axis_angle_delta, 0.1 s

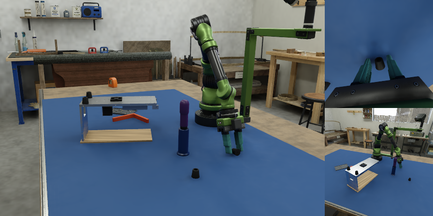R 122 364 19, -2 32 -95, -100 -6 0, 42. Camera 768 1223 473, -36 -89 -27, -93 38 1

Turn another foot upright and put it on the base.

position: 0.0 0.0 0.0; rotation: 0.45 -0.70 0.56 0.1; gripper: 1.7
